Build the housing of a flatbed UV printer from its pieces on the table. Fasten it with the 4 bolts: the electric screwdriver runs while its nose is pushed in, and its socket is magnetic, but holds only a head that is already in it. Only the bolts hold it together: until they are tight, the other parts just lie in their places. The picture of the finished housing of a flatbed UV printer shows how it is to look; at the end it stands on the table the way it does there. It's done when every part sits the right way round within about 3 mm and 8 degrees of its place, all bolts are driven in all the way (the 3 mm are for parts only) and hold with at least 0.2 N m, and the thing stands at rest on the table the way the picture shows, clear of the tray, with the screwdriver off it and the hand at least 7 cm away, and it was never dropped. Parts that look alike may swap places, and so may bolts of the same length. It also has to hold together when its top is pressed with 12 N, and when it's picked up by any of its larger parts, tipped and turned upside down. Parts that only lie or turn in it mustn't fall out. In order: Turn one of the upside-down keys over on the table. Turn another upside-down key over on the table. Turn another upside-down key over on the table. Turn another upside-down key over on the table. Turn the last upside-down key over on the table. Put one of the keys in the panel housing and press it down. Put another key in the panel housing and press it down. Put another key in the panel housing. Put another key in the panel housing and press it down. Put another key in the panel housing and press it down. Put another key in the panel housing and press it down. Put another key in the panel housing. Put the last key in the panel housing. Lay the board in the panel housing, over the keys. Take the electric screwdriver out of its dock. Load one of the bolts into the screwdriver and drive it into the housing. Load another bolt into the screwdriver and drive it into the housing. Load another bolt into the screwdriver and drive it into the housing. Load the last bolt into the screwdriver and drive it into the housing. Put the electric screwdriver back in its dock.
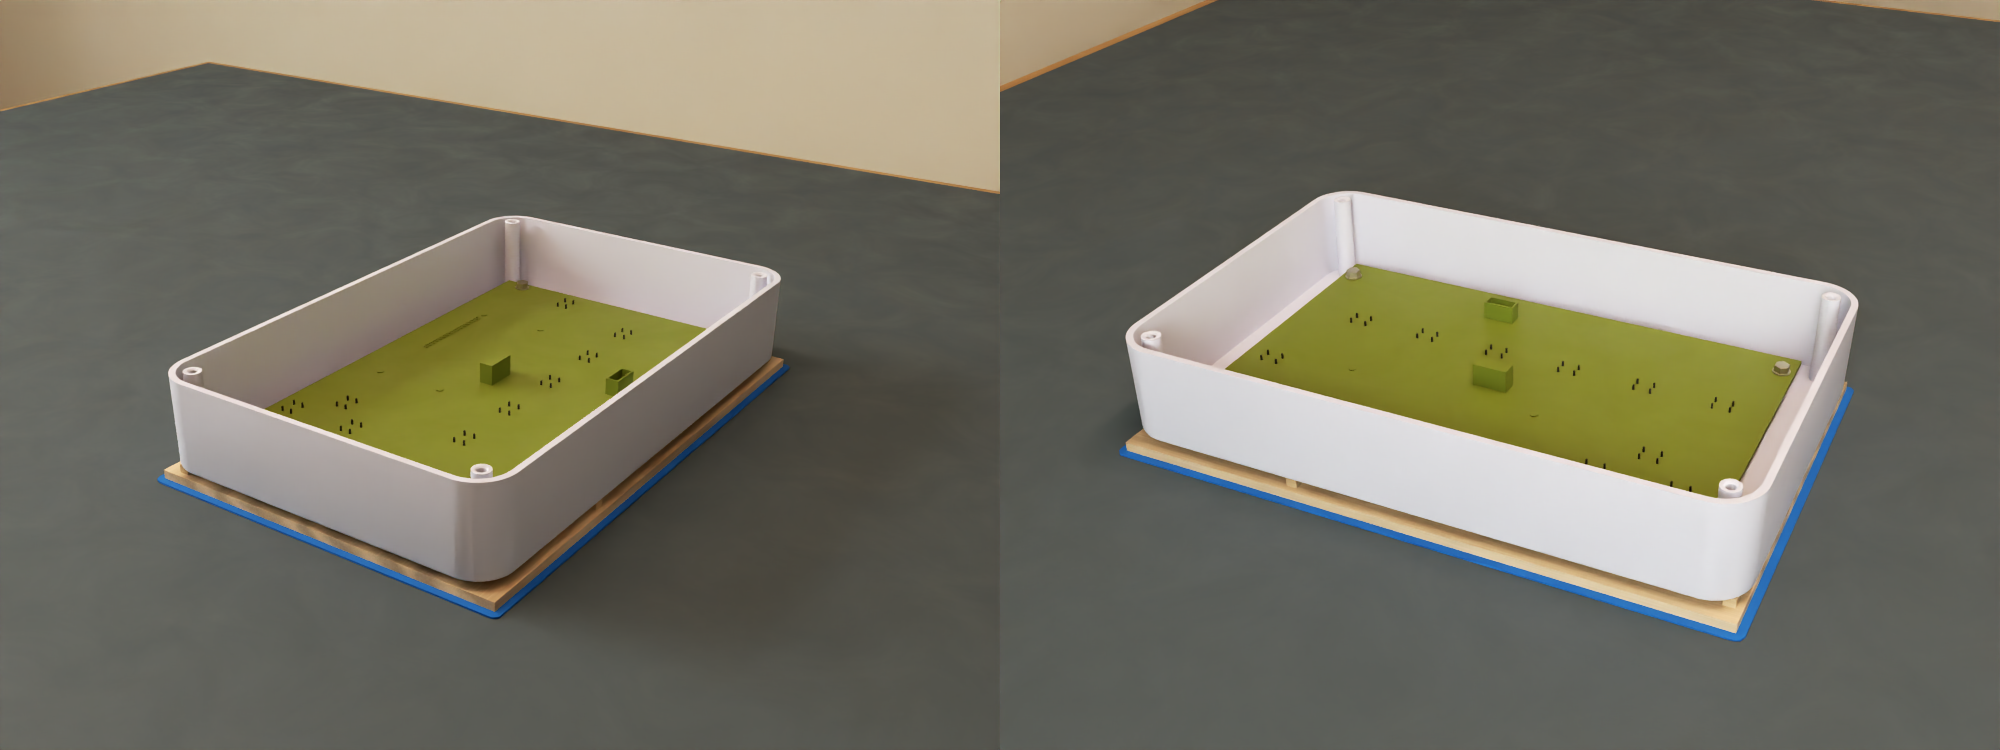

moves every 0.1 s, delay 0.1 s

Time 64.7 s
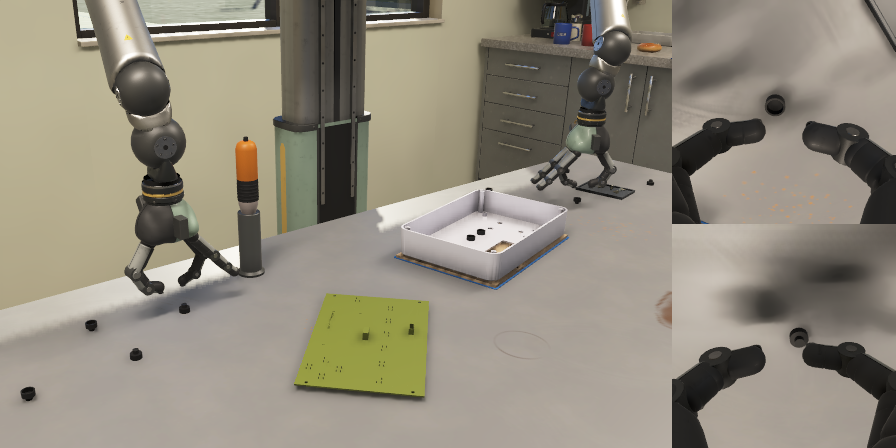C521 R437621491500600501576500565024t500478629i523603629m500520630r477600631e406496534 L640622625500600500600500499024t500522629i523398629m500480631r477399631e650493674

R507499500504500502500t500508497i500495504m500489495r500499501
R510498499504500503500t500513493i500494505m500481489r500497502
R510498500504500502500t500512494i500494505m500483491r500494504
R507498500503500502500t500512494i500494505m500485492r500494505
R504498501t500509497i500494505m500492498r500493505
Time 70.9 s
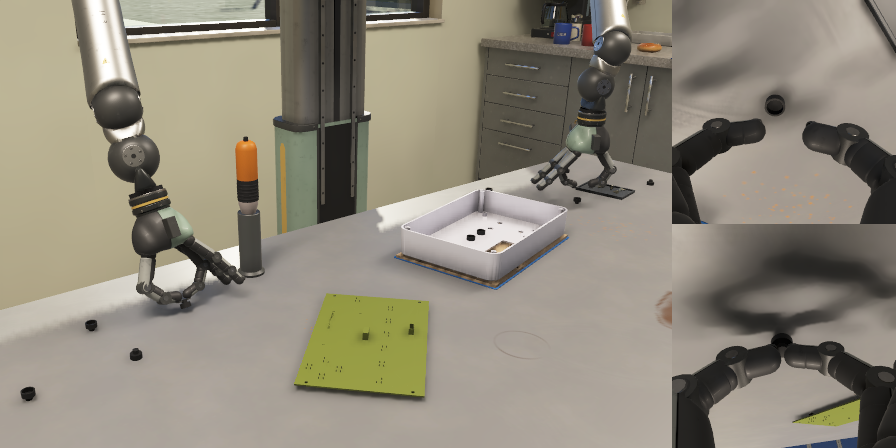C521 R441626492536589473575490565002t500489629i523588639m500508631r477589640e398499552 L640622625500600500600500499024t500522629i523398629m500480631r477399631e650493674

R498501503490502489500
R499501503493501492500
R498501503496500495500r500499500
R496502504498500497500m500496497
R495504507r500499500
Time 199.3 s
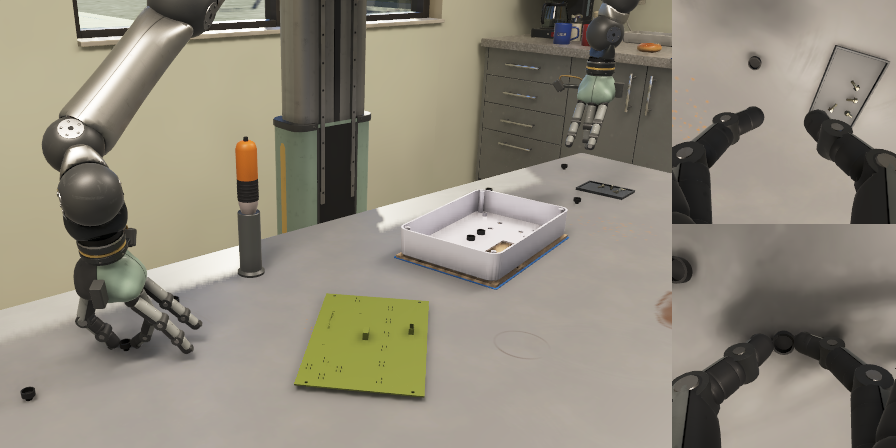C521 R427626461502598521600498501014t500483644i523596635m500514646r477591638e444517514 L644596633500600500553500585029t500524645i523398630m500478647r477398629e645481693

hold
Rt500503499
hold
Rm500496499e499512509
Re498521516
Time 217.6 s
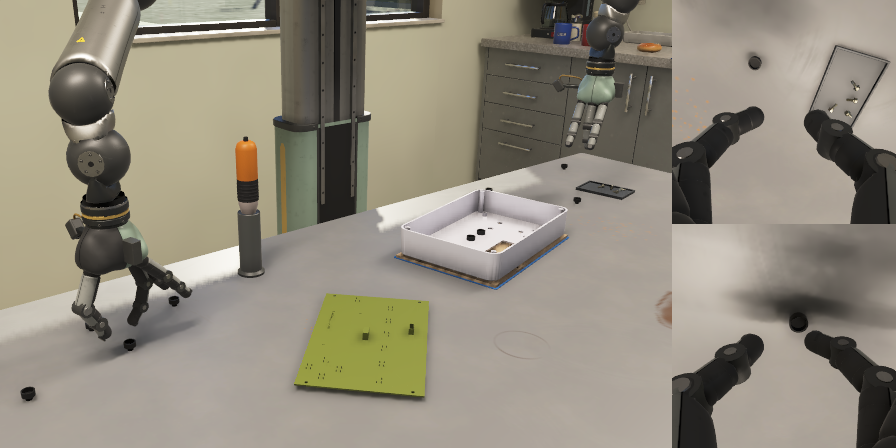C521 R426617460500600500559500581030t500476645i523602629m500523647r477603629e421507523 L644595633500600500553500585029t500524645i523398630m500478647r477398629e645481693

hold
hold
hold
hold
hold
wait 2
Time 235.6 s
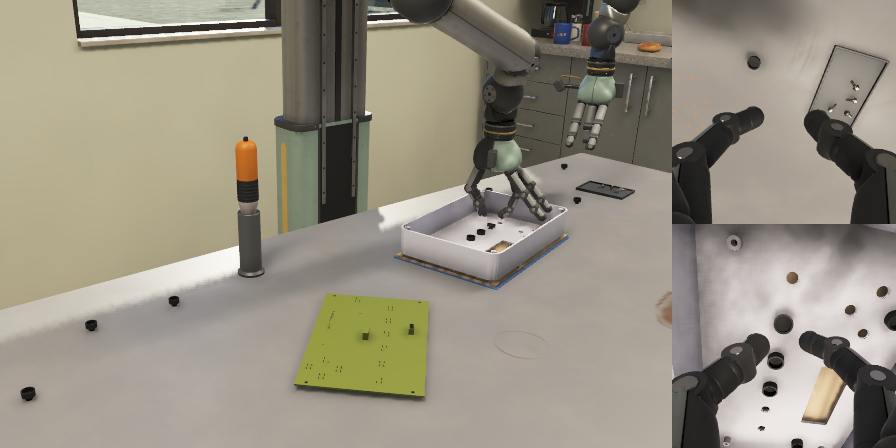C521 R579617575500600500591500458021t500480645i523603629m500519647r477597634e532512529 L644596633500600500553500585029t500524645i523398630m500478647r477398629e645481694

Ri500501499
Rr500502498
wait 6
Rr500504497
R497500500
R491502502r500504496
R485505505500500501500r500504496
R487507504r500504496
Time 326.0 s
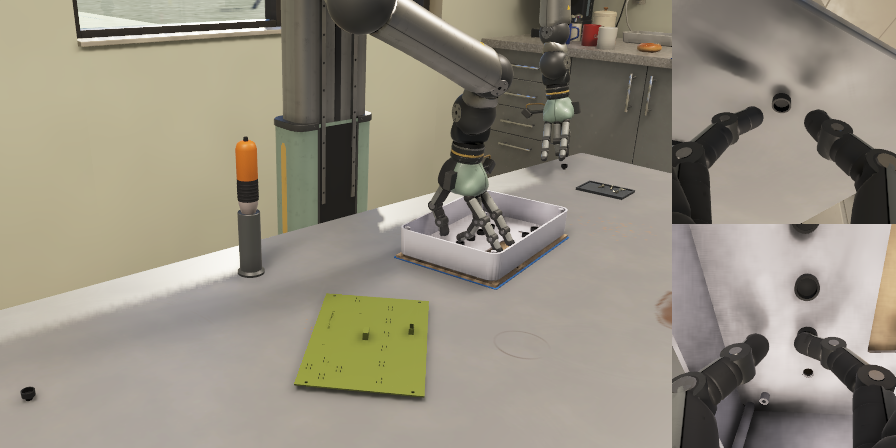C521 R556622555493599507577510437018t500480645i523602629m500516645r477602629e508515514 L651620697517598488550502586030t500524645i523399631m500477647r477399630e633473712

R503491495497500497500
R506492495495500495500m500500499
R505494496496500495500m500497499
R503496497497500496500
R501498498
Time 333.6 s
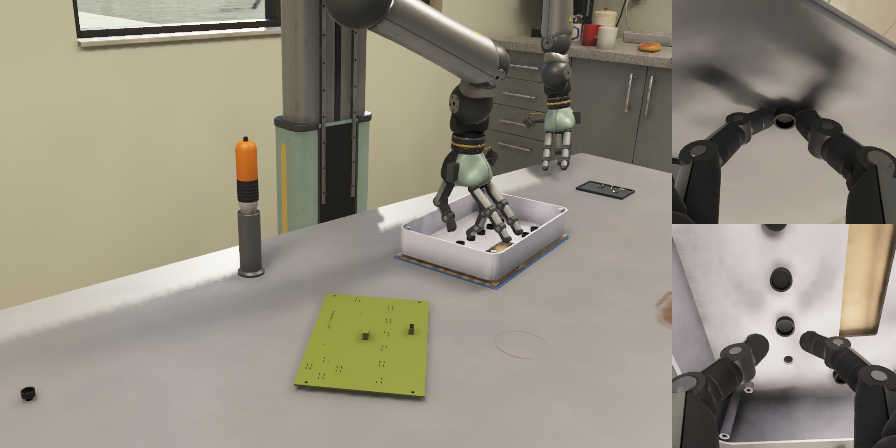C521 R559618552500600500577501436022t500480645i523602629m500519647r477602629e507513512 L652626696517598489550501586013t500517645i523398629m500486648r477401632e636479708

Lt500495498i500506505m500507497r500501501
L499500500i500506505r500502501
Lr500501501
Li500504503r500501501
Li500504503r500504503
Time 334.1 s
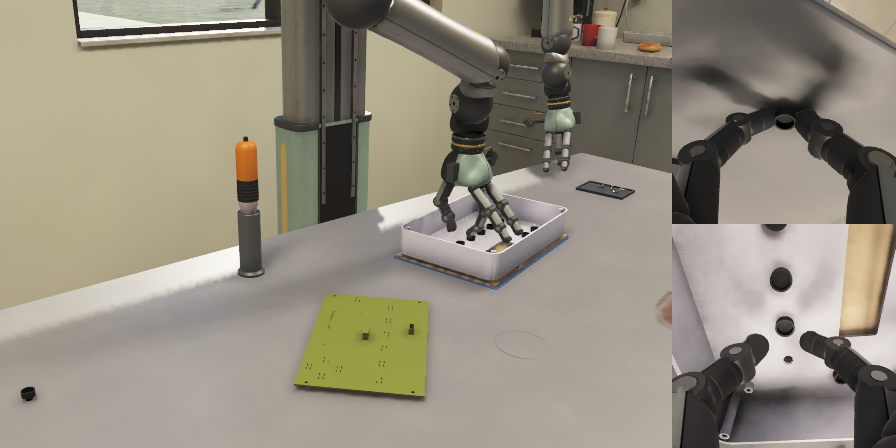C521 R559618552500600500577501436022t500480645i523602629m500519647r477602629e507513512 L652627696517598488550501586013t500517645i523404635m500486647r477402634e636480708

Li500504503r500502501
hold
Li500502501r500502501
Lr500504503
R499495500 L499496500
R499485499 L499486499
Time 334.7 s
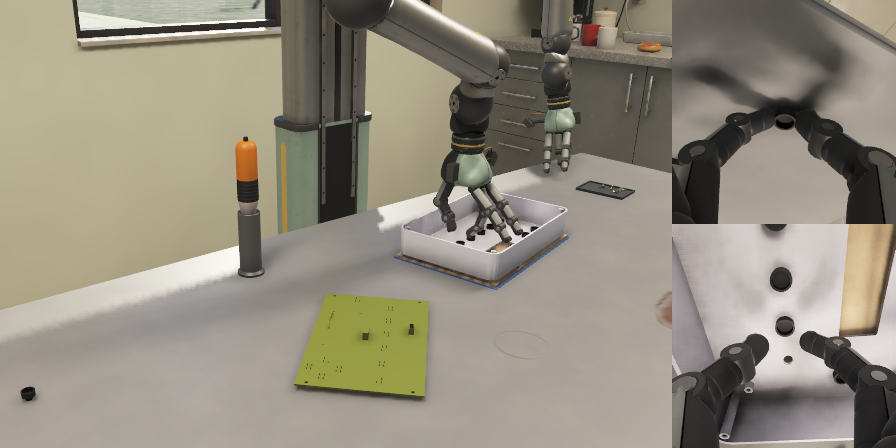C521 R559618552500600500577501436022t500480645i523602629m500519647r477602629e507513512 L652626696517598488550502586013t500517645i523409638m500486647r477408637e636479709

R497474498t500499500m500501500 L497478495
R491466494500499499500 L490477482
R482468487500498500500 L484481469i500501500
R469481477500496500500t500499500e471482481 L480487459500501500500
R460495470500495500500t500499500 L478492455
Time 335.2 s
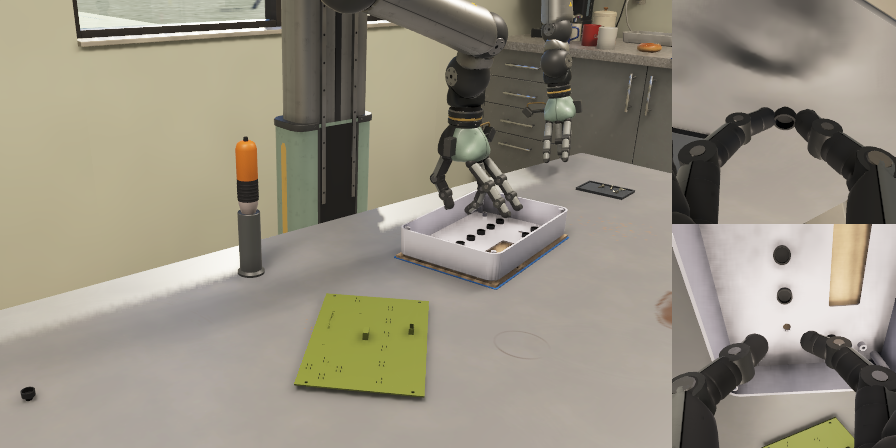C521 R554603548500600500579500438024t500479645i523603629m500520647r477602629e498504504 L648617687517598488551502586013t500517645i523410638m500486647r477409639e632472713

R456501467500494500500 L477493454
R457502467500494500500 L477493454500501500500
R458502470500494500500e453486492 L478494455
R457502470500495500500t500499500m500501500 L478494455
R457501468500495500500 L477494455500501500500
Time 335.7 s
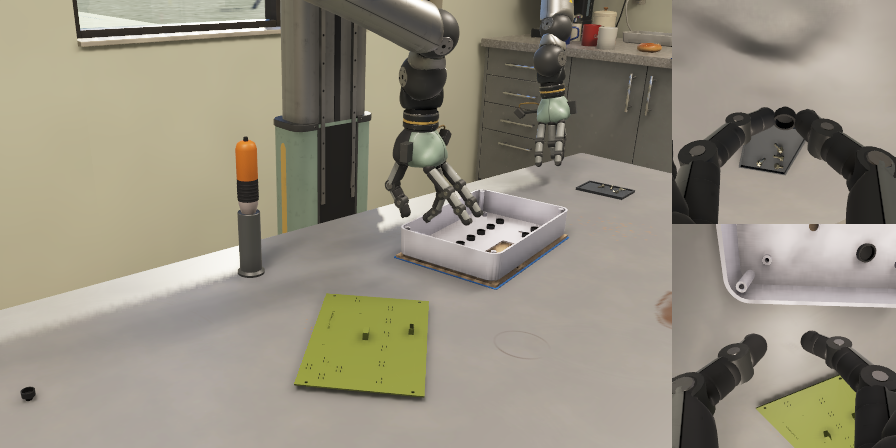C521 R533604532500600500584500446024t500478645i523603629m500520647r477602629e476499499 L637614664517598488552501585013t500517645i523410638m500486647r477409639e635476710

R457502468501494501500 L477494455
R457502467500494500500 L477494455
R458502468500495500500e457485507 L478494455500501499500
R458502469500495500500 L478494455
R458502468500494500500 L478495455500501500500
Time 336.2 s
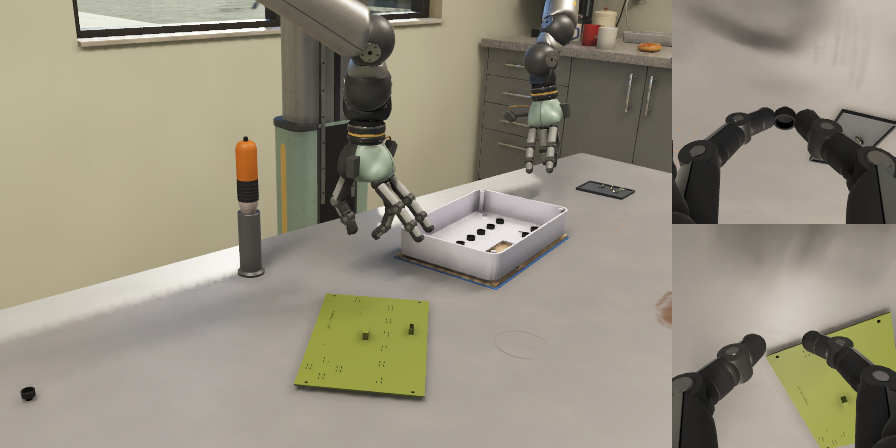C521 R510605515500600501589500455026t500477645i523603629m500521647r477602629e450492501 L625611639517598488553501585012t500517645i523410638m500486647r477409639e642486698

R457503468500494500500 L478495455e514527454
R458502469500495500500t500499500m500501500e471488511 L478494456501501500500
R458501469500495500500 L478494456
R459500468499494500500 L478495456
R457502469499494500500 L478495455
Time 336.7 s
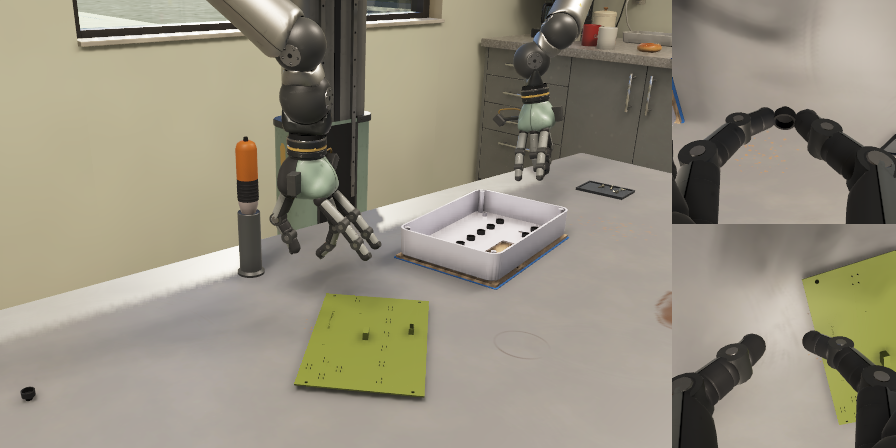C521 R487606497500600501594500465027t500477645i523603629m500522647r477602629e432485507 L613608614517598488555501583012t500517645i523410638m500486647r477409639e648500673

R458501469500495500500 L478493456500501500500
R457501469500495500500 L478493456
R458501469500495500500 L479494456501501500500e490508436
R458500469499494500500 L478494455e489495429
R459500469499494500500t500499500m500501500 L480496459e487486433
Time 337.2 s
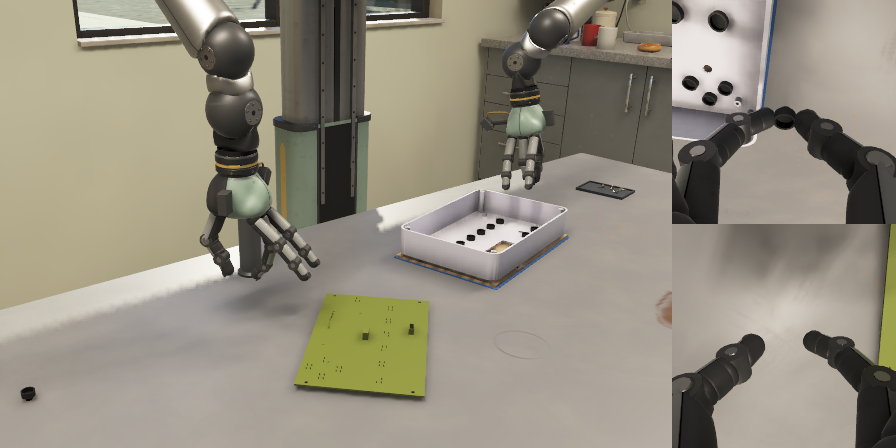C521 R464608479500600501597500475028t500477645i523603629m500522647r477602629e423482513 L600605589517598487556501583012t500517645i523410638m500486647r477409639e644510640

R458501469500495500500e502499498 L483501465500501500500e486485445
R459501471500495500500 L488509475
R462499472499495500500 L494516486
R468500478499496501500 L497520495e491509494
R477499483499497501500 L499522499
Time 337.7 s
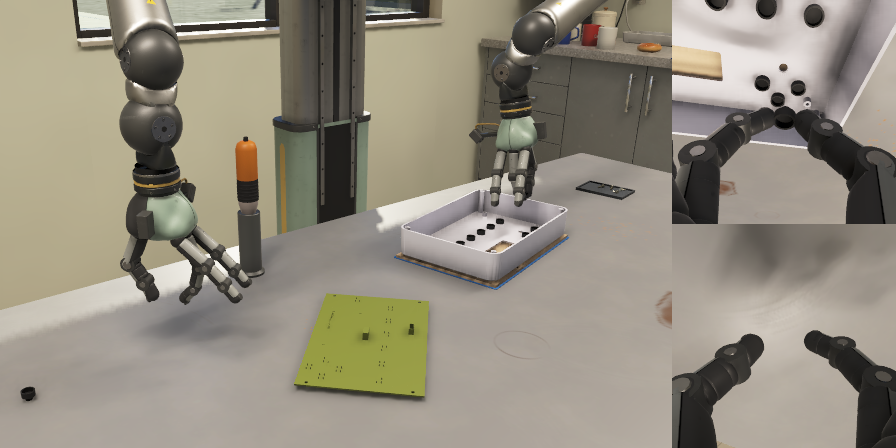C521 R441609462501600501599499486029t500476645i523603629m500523647r477602629e423482513 L592608572517598488557500582012t500517645i523410638m500486647r477409639e637507617

R486499489500498500500 L499522501e493515504
R493500496500499500500 L500520502
L501514502
L501506502
hold
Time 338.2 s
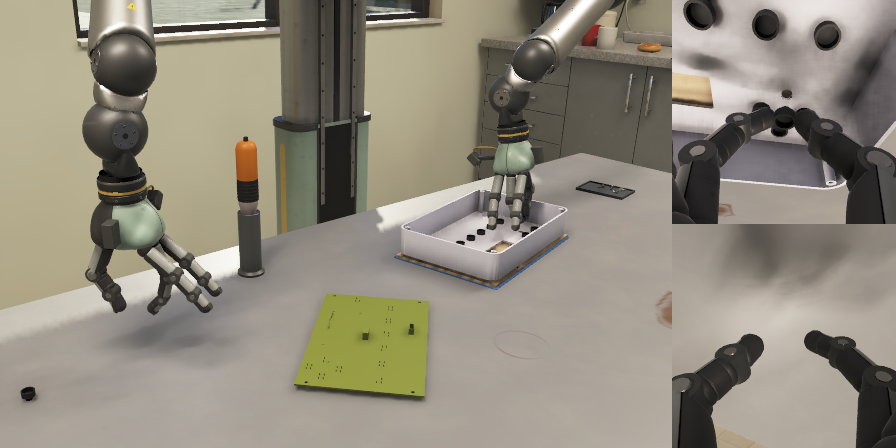C521 R434609456501600501599499489029t500476645i523603629m500523647r477602629e426484511 L592619571517598488557500582012t500517645i523410638m500486647r477409639e635513618

hold
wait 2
Lt500496499
hold
L500500501500500499500
hold
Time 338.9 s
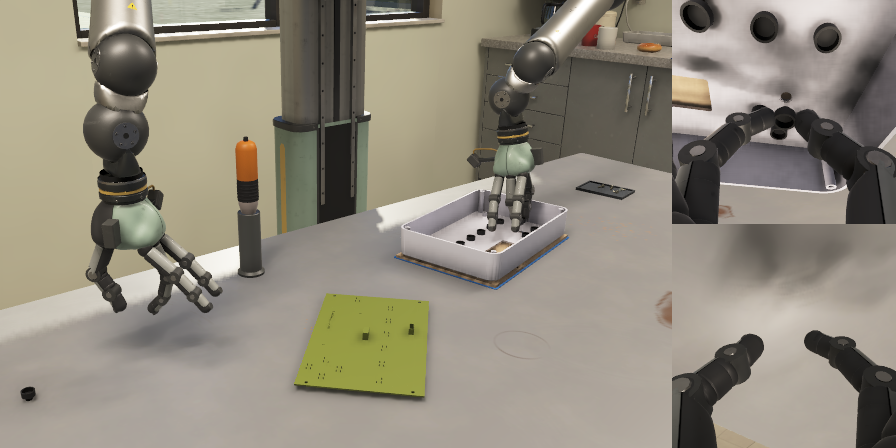C521 R434609456501600500599499489029t500476645i523603629m500523647r477602629e426484511 L592619571517598488557500582012t500517645i523410638m500486647r477409639e634513618

hold
hold
hold
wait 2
L500504501
L499509501
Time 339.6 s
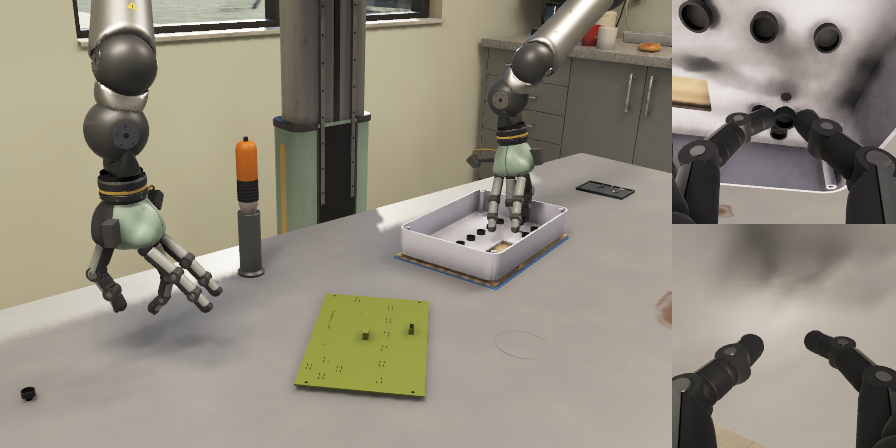C521 R434609456501600500599499489029t500476645i523603629m500523647r477602629e426484511 L592619571517598488557500582012t500517645i523410638m500486647r477409639e634513618

L499509502
L500506501t500497499m500505498
Lt500499500m500502500
L500501501t500501500m500499500
hold
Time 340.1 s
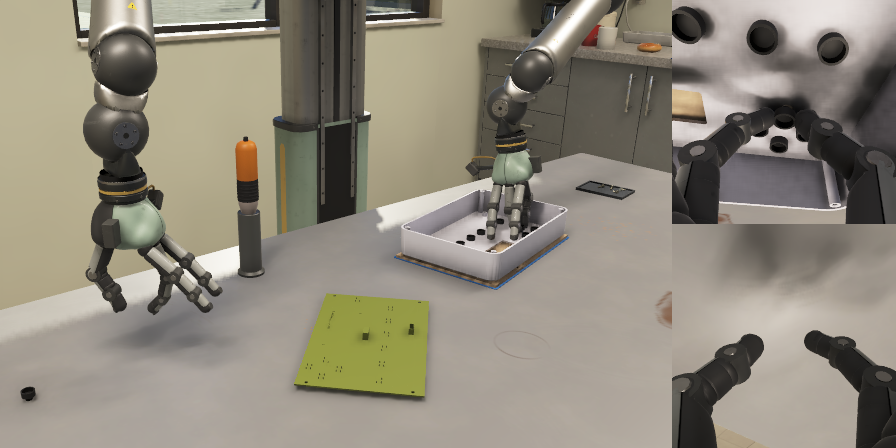C521 R434609456501600500599499489029t500476645i523603629m500523647r477602629e426484511 L592623571517598488557500582014t500517645i523410638m500485647r477409639e633515618

Lt500501500m500499500
Lt500501500m500499500
Lt500503500m500497500
Lt500504500
hold
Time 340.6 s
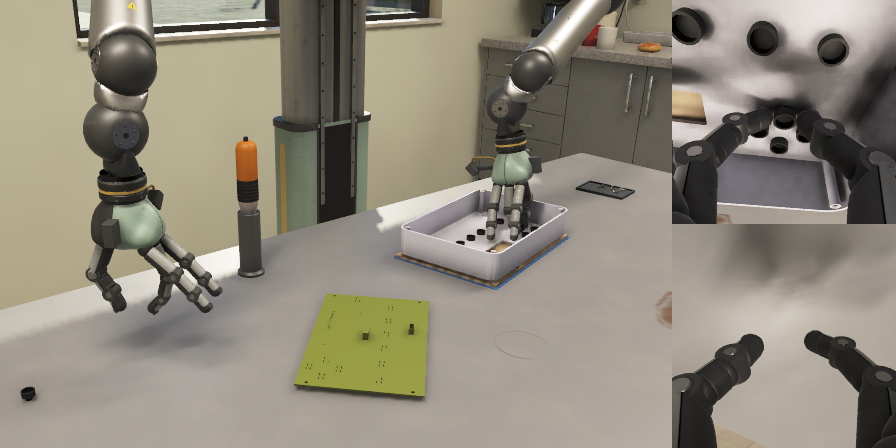C521 R434609456501600500599499489029t500476645i523603629m500523647r477602629e426484511 L592623571517598488557500582019t500520645i523410638m500483647r477409639e633515618

Lt500501500
hold
L500497502
L500495502
L500492501t500499500i500494497m500499500r500495496
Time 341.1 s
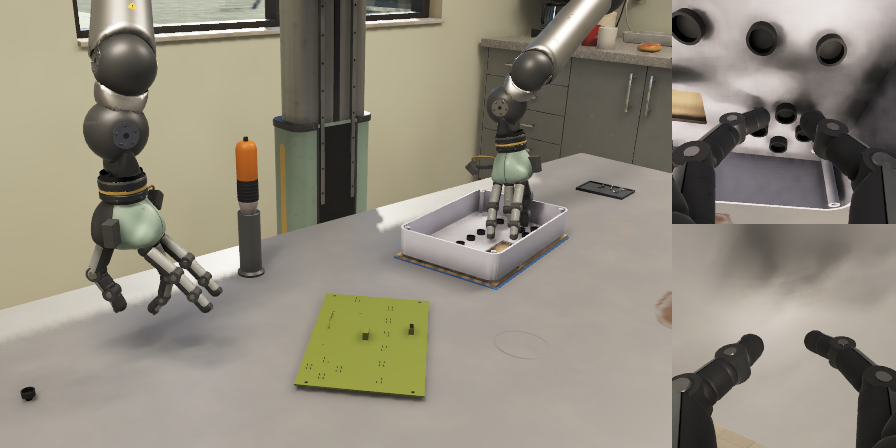C521 R434609456501600500599499489029t500476645i523603629m500523647r477602629e426484511 L592623571517598488557500582021t500521645i523410638m500482647r477409639e633515618

L500490501i500493495r500492494
L501489501i500492494r500491493
L501490501i500494495r500493494
L500494501i500495496r500495496
Li500497497
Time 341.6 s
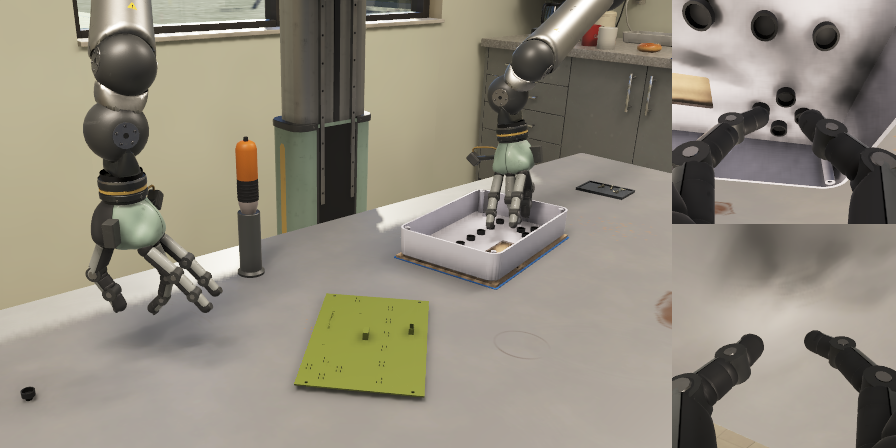C521 R434609456501600500599499489029t500476645i523603629m500523647r477602629e426484511 L592618571517598488557500582021t500520645i523400631m500481647r477399630e635513618

hold
hold
Li500499499
Li500499500
hold
hold
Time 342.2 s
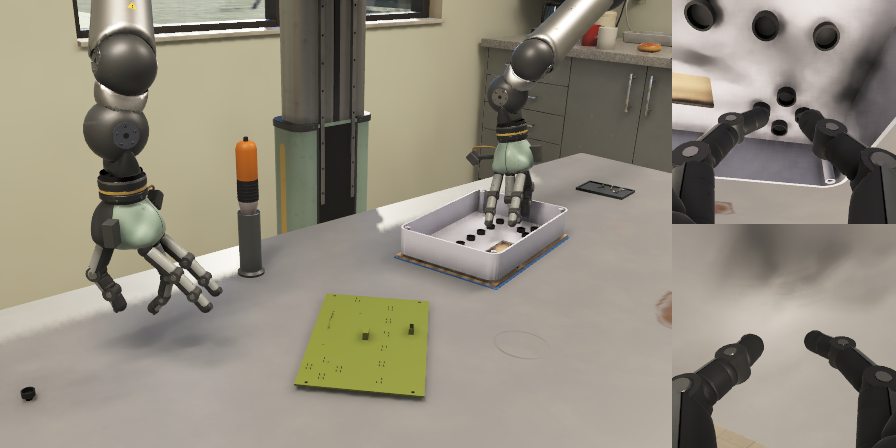C521 R434609456501600500599499489029t500476645i523603629m500523647r477602629e426484511 L592618571517598488557500582021t500520645i523397628m500481647r477398629e635513618

hold
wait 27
L500496502
L500487502
L502477502t500502500m500499500
L506468505
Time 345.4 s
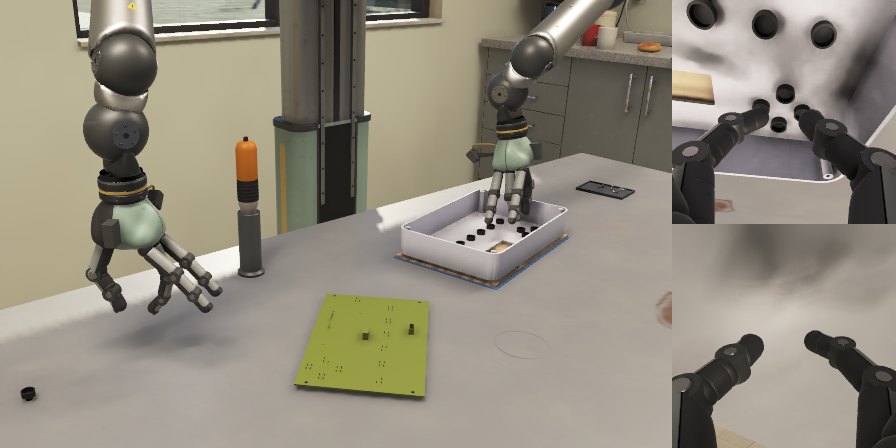C521 R434609456501600500599499489029t500476645i523603629m500523647r477602629e426484511 L592615572517598488557500582021t500520645i523397629m500481647r477398629e635512618

L512466512500500501500e516478509
L523475523501501502500
L533486532502502502500m500499500
L536494536502501502500
L536496536502501503500t500501500
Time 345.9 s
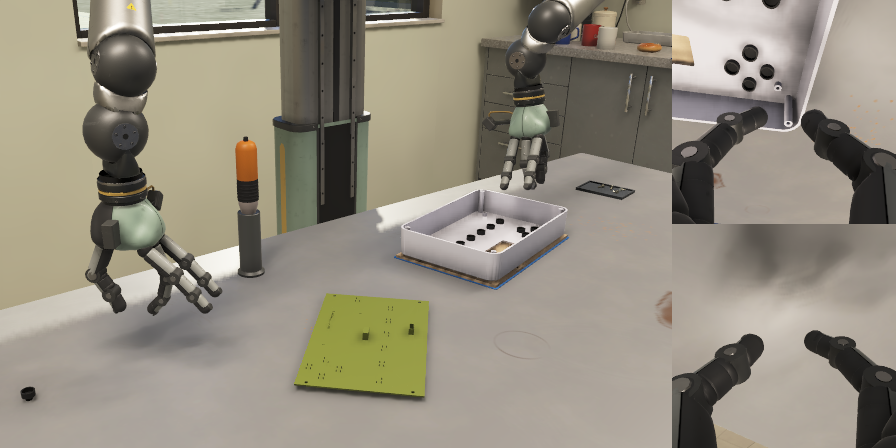C521 R434609456501600500599499489029t500476645i523603629m500523647r477602629e426484511 L602602580515598489558500581024t500522645i523397629m500480647r477398629e645502630

R500499501 L535496536502502503500
L536496536502502502500e510481551
L535497535502501502500
L535497536502501502500m500499500
L537496537501502502500
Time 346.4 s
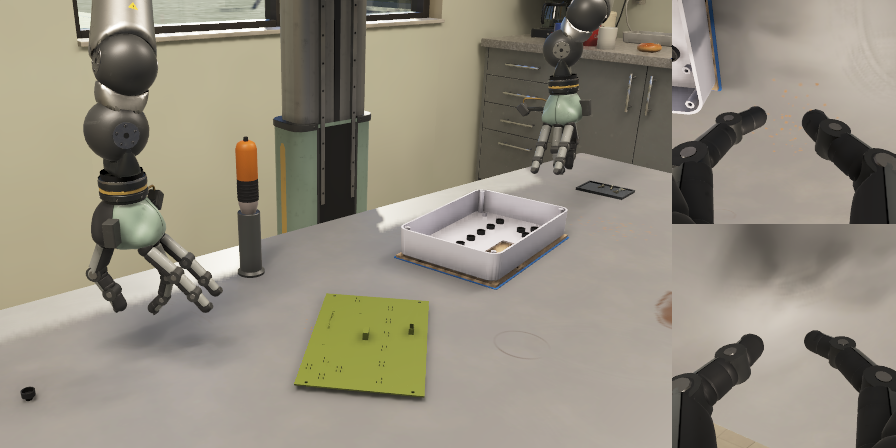C521 R434609456501600500599499489029t500476645i523603629m500523647r477602629e426484511 L623600601510599493561499579026t500523645i523397629m500479647r477398629e652491664

L536496536501502503500t500501500
L536496537502501503500
L536496535502501502500m500499499e493484532
L536496534502501502500
L535497535502501502500t500501500
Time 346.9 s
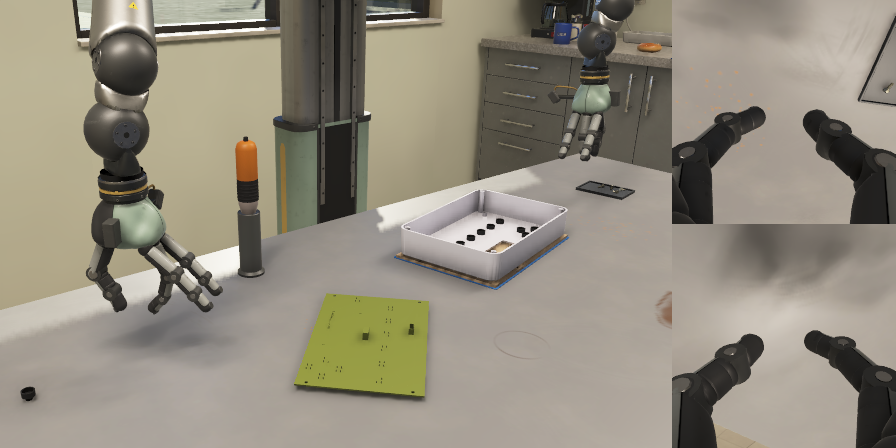C521 R434609457501600500599499489029t500476645i523603629m500523647r477602629e426484511 L641598619506600495563500578027t500524645i523397629m500479647r477398629e649484683

L536497536502502502500m500499500
L536496536501502502500
L533496533501501502500
L528497529502501502500
L520498521
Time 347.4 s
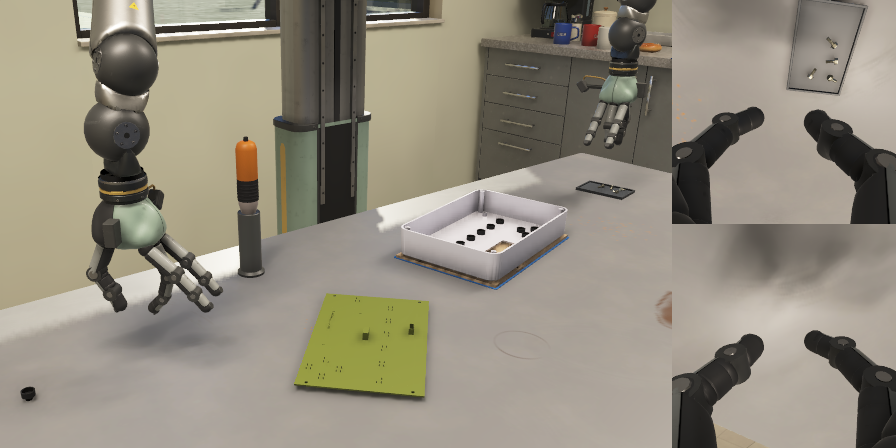C521 R434609457501600500599499489029t500476645i523603629m500523647r477602629e426484511 L662596639501600499565500576029t500524645i523397629m500478646r477398629e644478697

L513498514
L506499507
L501499502500500500500
hold
hold
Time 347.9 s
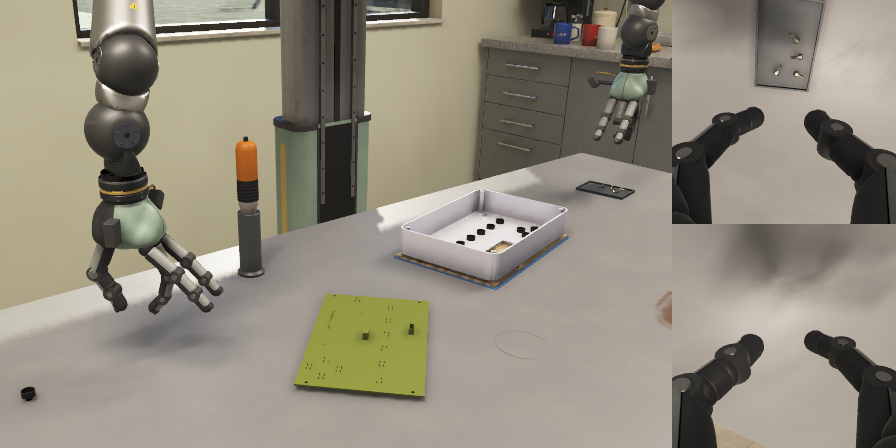C521 R434609456501600500599499489029t500476645i523603629m500523647r477602629e426484511 L667596644500600500566500575029t500524645i523397629m500478646r477398629e643478698

hold
B500497500
B500487500
B500472500
B501459500
B501450500
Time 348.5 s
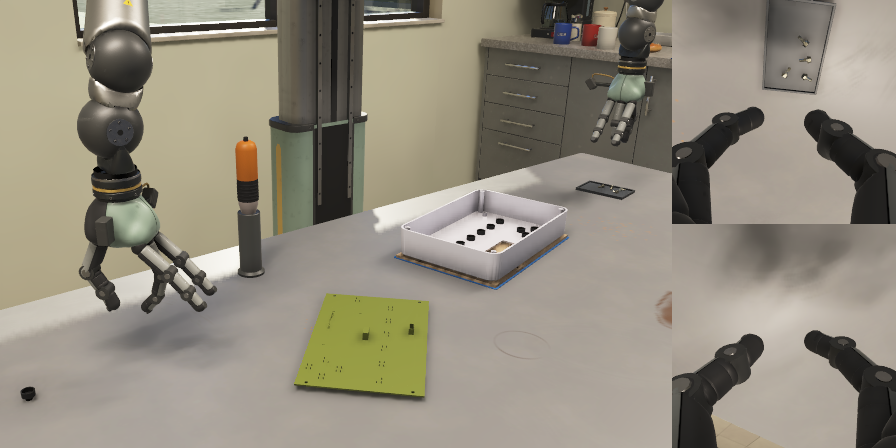C521 R429608452500600500599500489029t500476645i523603629m500523647r477602629e418484504 L662597640499600499566501575029t500524645i523397629m500478646r477398629e635478691

B501446499
B501447500
B501454500
B500466500
B500479500
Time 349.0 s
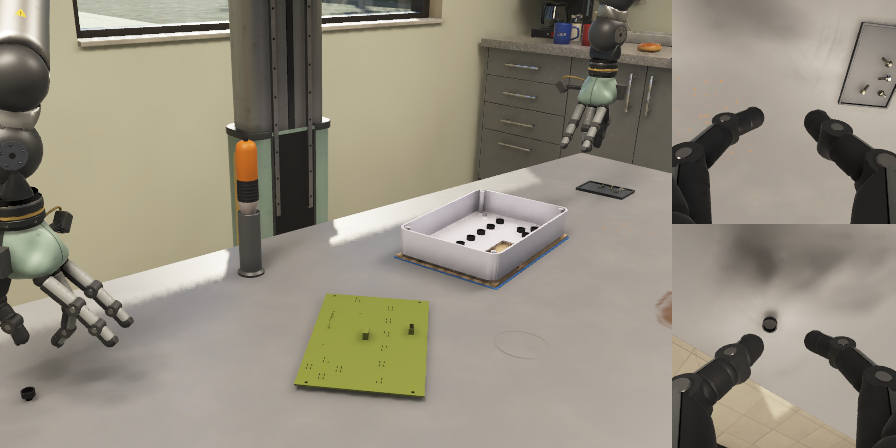C521 R407610435501600501599499489029t500476645i523603629m500523647r477602629e400484490 L641595622501600500566500575029t500524645i523397629m500478646r477398629e617478677

hold
hold
hold
hold
hold
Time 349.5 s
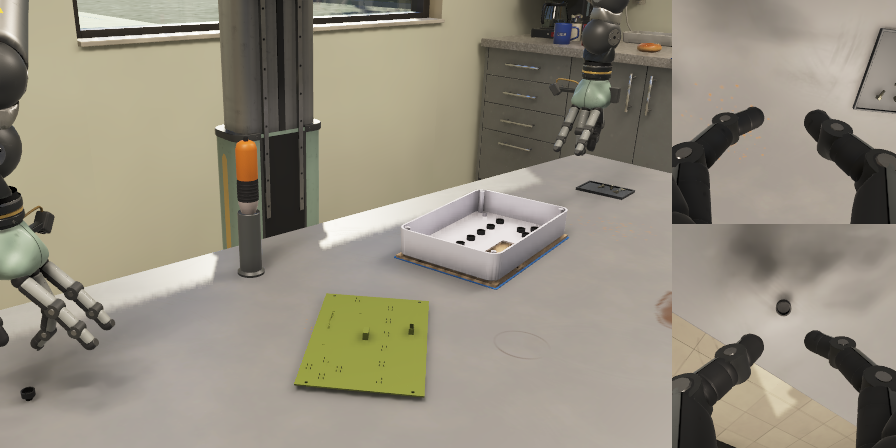C521 R405608432501600500599499489029t500476645i523603629m500523647r477602629e396484486 L638596620500600500566500575029t500524645i523397629m500478646r477398629e613478673

hold
hold
hold
hold
hold
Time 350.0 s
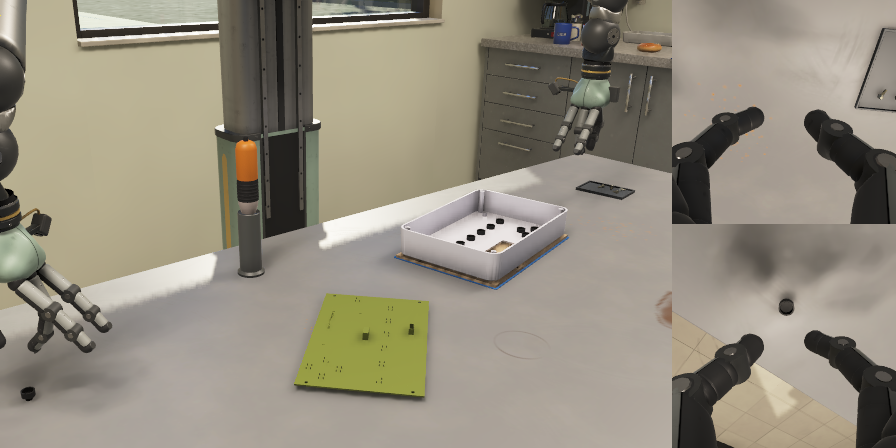C521 R404609432501600500599499489029t500476645i523603629m500523647r477602629e396484486 L637595619500600500566500575029t500524645i523397629m500478646r477398629e613478673

hold
hold
hold
hold
hold
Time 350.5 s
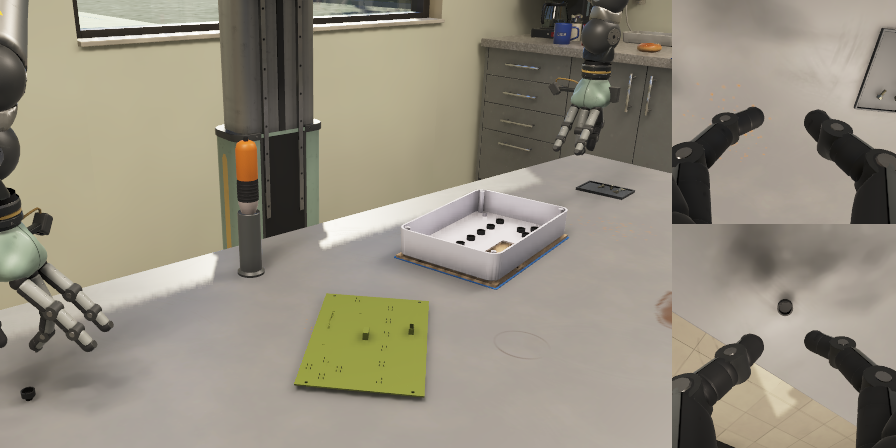C521 R404609432501600500599499489029t500476645i523603629m500523647r477602629e396484486 L637595619500600500566500575029t500524645i523397629m500478646r477398629e613478673

hold
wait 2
R500503501500501500500
R500509502500503499500
R501515503499504499500
R500519503499503500500
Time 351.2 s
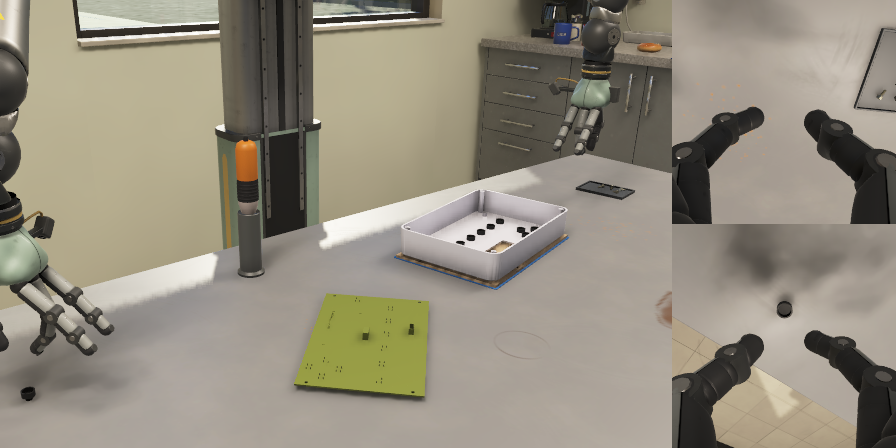C521 R404612432501600500599499486030t500476645i523603629m500523647r477602629e398486486 L637596619500600500566500575029t500524645i523397629m500478646r477398629e613478673

R500518503
R500514502
R500509501500500499500
hold
hold
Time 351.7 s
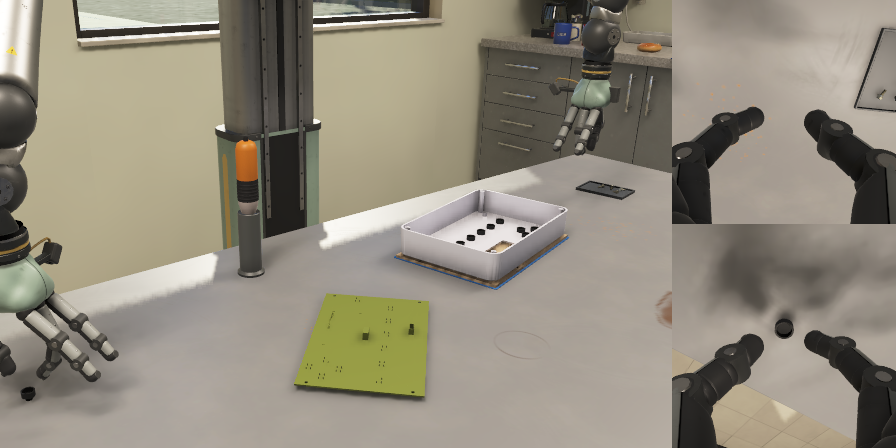C521 R405620433502600500599498484030t500476645i523603629m500523647r477602629e401491485 L637596619500600500566500575029t500524645i523397629m500478646r477398629e613478673

hold
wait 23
R499500501
R499505500
R500510498t500502500m500498500
R500511498t500503499i500499501m500494498r500499501
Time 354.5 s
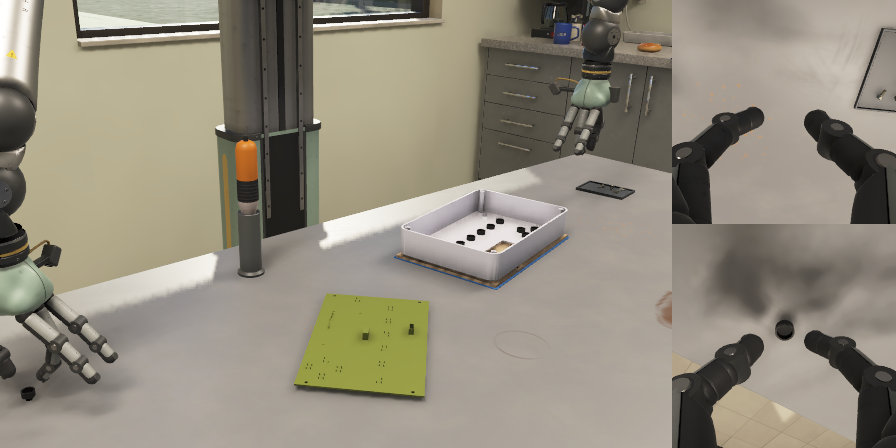C521 R404621433502600500599498484029t500476645i523603629m500523647r477602629e403493484 L637596619500600500566500575029t500524645i523397629m500478646r477398629e613478673

R500510499t500504499i500495504m500494498r500495504
R500507501i500494505m500495498r500494505
R500505502i500494505r500494505
R499502500t500500501i500504497m500503502r500504497
Rm500503502
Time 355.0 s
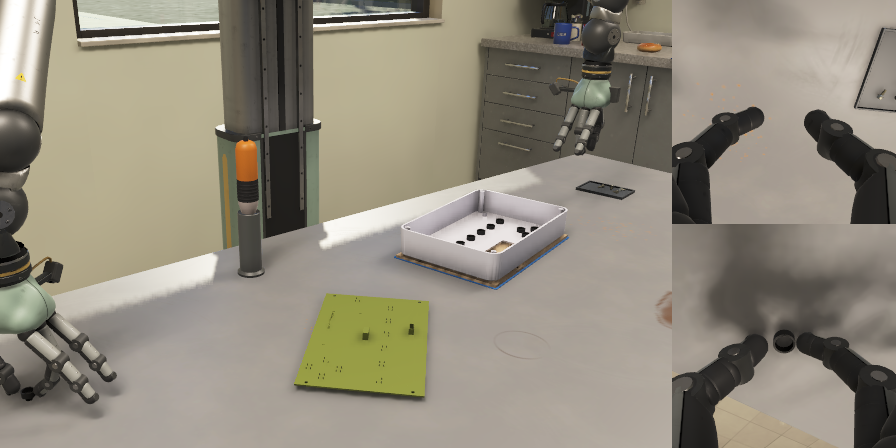C521 R404626432502600500599498484020t500479644i523597634m500517645r477597634e406496484 L637596619500600500566500575029t500524645i523397629m500478646r477398629e613478673

Rm500503501
Rt500501500m500499500
Rt500505500m500495500
hold
Rt500505500m500495500
Rt500505500m500495500
